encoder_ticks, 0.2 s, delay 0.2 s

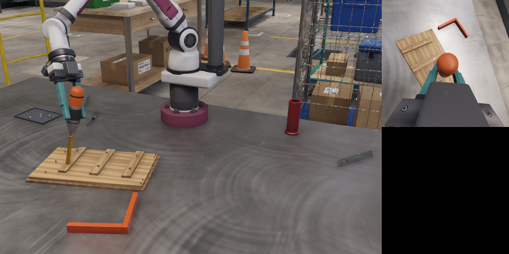R joints 31 31 101 29 60 -151, 439 -105 924, 36 43 -82, 92 -33 23, 34. Camera 1176 582 1318, -82 -39 -41, -42 91 -1
2400,2405,3195,2379,2736,324,34

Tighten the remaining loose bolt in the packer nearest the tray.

2381,2341,3326,2502,2596,239,0
